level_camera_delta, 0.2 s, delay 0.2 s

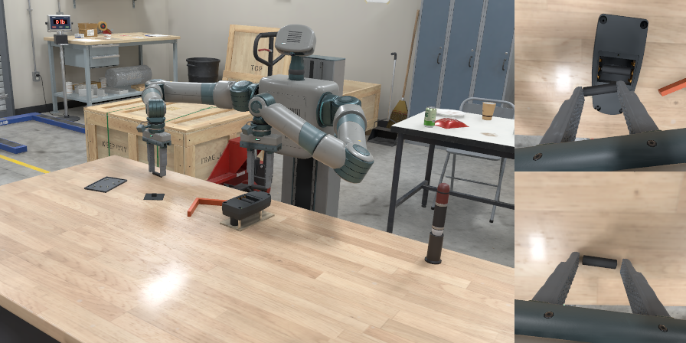R -384 708 2130, 0 100 0, -73 0 68, 64. L 28 598 1707, 1 100 -2, -91 1 42, 51. Camera 730, 1 31 95, 100 -3 0

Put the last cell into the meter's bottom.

R500500500 L475511509500529499493
